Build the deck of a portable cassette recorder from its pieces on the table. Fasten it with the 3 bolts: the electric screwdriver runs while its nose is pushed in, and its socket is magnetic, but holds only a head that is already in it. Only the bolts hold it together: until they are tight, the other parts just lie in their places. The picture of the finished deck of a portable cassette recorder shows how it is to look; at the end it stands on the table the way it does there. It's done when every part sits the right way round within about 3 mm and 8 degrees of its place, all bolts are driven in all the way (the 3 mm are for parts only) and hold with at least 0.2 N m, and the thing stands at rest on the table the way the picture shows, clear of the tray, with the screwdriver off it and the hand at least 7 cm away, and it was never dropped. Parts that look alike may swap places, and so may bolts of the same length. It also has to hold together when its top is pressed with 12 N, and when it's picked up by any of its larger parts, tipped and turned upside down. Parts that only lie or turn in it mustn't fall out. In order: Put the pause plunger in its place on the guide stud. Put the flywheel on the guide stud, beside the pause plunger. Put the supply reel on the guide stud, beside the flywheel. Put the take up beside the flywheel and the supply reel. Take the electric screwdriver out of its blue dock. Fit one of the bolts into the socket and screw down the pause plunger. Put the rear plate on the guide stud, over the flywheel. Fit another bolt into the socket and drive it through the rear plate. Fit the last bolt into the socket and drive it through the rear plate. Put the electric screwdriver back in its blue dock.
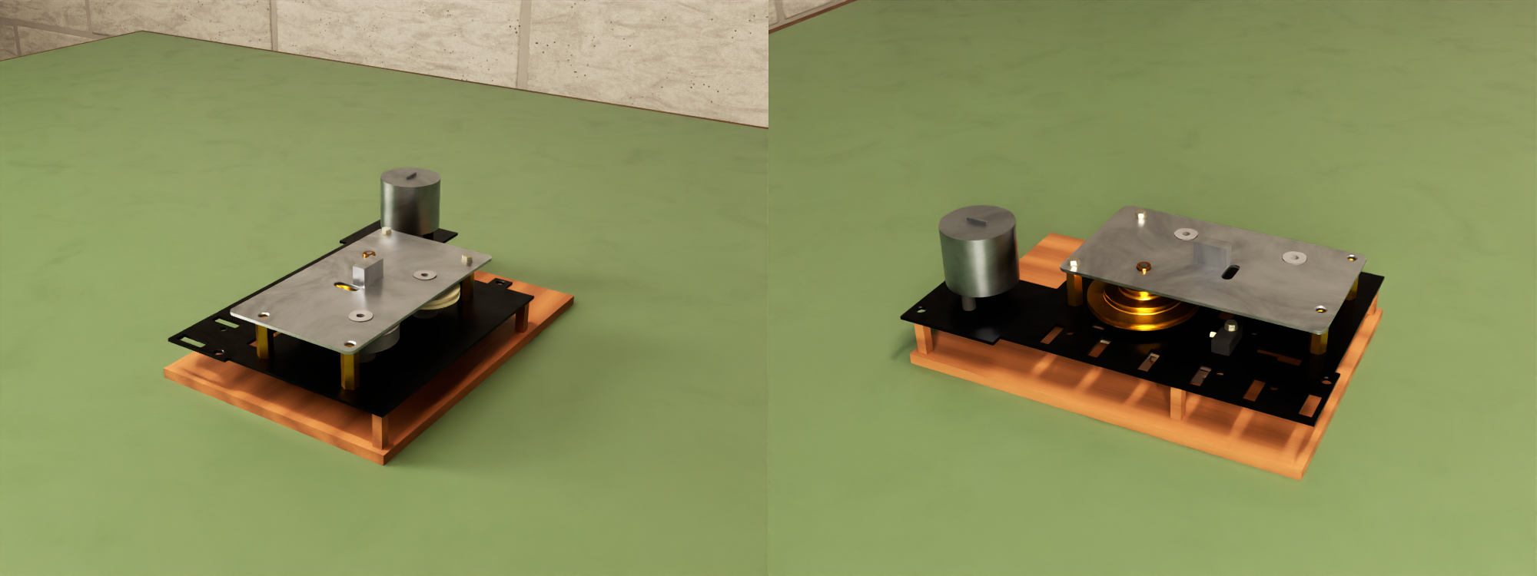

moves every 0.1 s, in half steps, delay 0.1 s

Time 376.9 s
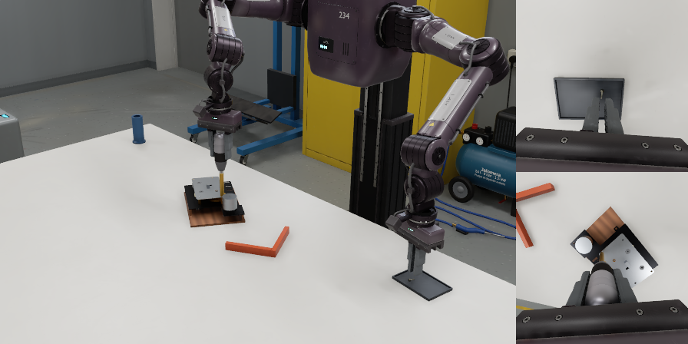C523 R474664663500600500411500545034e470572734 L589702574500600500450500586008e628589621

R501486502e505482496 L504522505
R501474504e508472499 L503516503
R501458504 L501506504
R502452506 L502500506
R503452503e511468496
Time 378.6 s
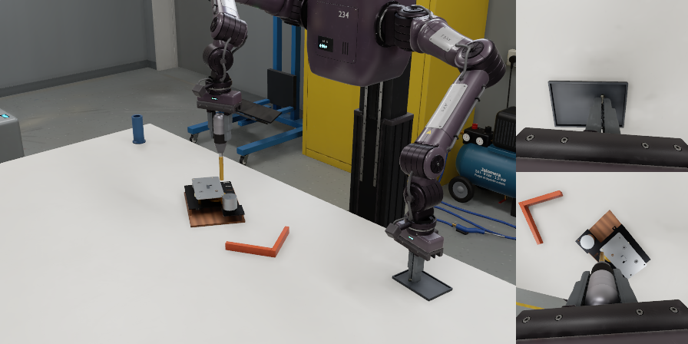C523 R474651663500600499411500545034e473560736 L589706574500600500450500586002e627590621

hold
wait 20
R502488506499500498500 L501494504
R502480510499500496500 L501482504
R507474525495500487500 L499464503
R516472541490500478500 L498448505
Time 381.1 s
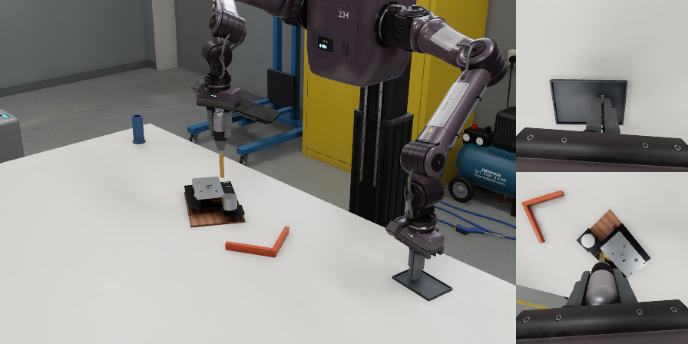C523 R475648666507600497411507545034e470559740 L589701574500600500450499586002e629589622

R522474558483500468500 L491440516501502502500
R528482567482500458500 L478442528502506506500
R526488563482500460500 L461456543504512511500
R519492550486500469500 L449474556506516515500
R511494530492500479500 L441488565506518517500
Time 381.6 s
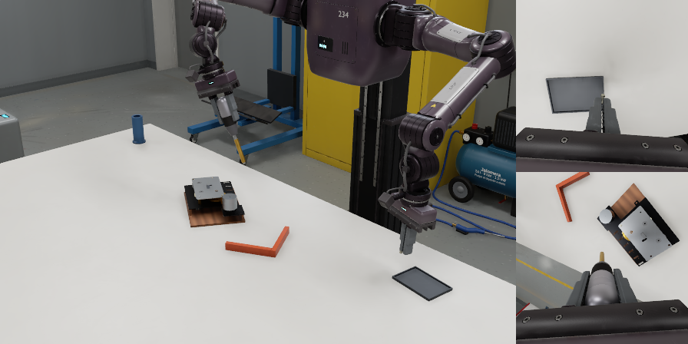C523 R481644680535592482418540542034e458566767 L581690583492600503457494590002e637586625

R508498514496500489500 L437494571507518519500
L434496573506520521500
L432494573506520521500
L432494575504518522500
L432494575502518523500
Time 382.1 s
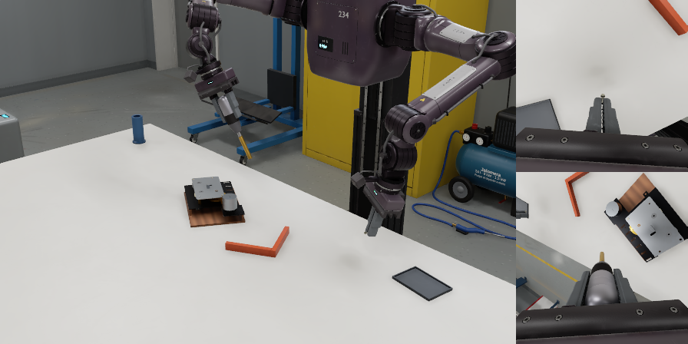C523 R482644681540590481420544541034e458568770 L563689603475596511477483596002e639587626

L435494576502520523500
L434492574502520523500
L434492574502518523500e484500491
L434492573500518523500
R500498504 L434494574500518523500
